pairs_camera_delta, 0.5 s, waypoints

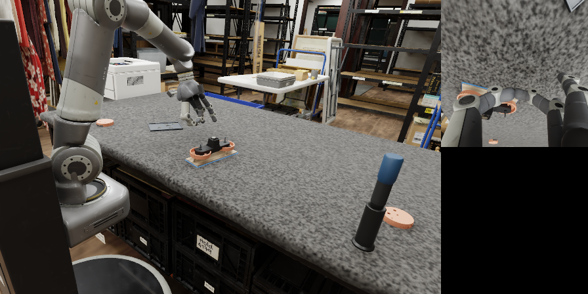R -96 -92 1076, 19 94 28, 46 -34 82, 0, tips 0 -11 158, 30 94 176, 0 8 160, -30 95 176. Base. Camera 427, 7 -92 -40

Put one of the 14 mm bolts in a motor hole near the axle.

position x=+67 y=+17 z=-56 rotation rx=-11.2 ry=+26.6 rz=+0.4 thumb thumb_x=+0 thumb_y=+9 thumb_z=-6 index index_x=+0 index_y=+0 index_z=+0 middle middle_x=+0 middle_y=-15 middle_z=-9 ring ring_x=+0 ring_y=+0 ring_z=+0
